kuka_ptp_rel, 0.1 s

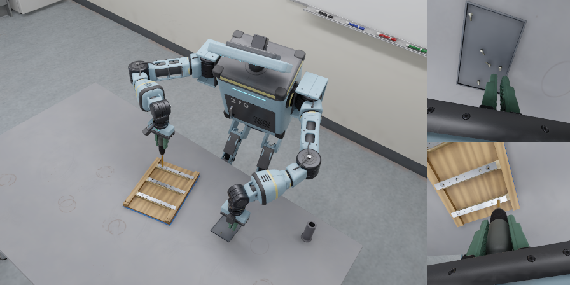R joints 108 55 -80 113 -93 95 57, 466 -264 942, 0 0 -100, 0 -100 0, 31. L joints 104 25 -93 67 -96 78 -140, 607 179 807, -1 0 -100, 7 100 0, 7. Torso joints 414. Base. Camera 1515 462 2212, -65 -29 -70, -47 88 7

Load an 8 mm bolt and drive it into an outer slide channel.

R: PTP_REL {A1 -0.08, A2 0.08, A3 -0.02, A4 0.09, A5 -0.06, A6 -0.07, A7 0.00}
R: GRIP(0.0)
L: GRIP(8.6)
